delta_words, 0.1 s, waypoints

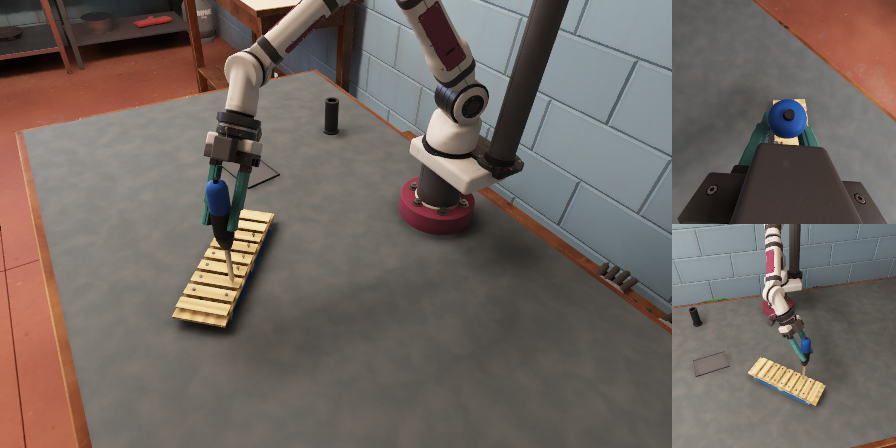R -170 497 571, -18 82 -54, -95 0 31, 34. Camera 685, 3 66 75, 100 -4 0

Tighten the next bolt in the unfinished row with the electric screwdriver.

R down 1 close 34
